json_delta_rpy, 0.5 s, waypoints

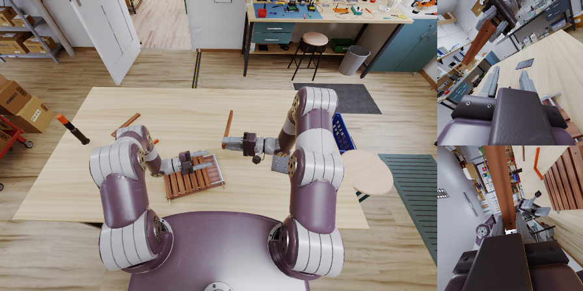R 449 -18 1070, 16 97 -15, -14 -13 -98, 26. L 428 61 976, 26 -97 -1, -69 -18 -70, 46. Base. Camera 14 2 1708, 55 1 -83, 2 -100 0

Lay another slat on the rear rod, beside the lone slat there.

{"right": {"position": {"x": -66.2, "y": -0.5, "z": -15.8}, "rotation": {"roll": 10.7, "pitch": 30.1, "yaw": 19.9}, "grip": 0.17}, "left": {"position": {"x": 0.3, "y": -0.1, "z": -0.2}, "rotation": {"roll": 0.0, "pitch": 0.1, "yaw": 0.0}}, "base": {"forward": 0.0, "left": 0.2, "turn_left": 0.0}}
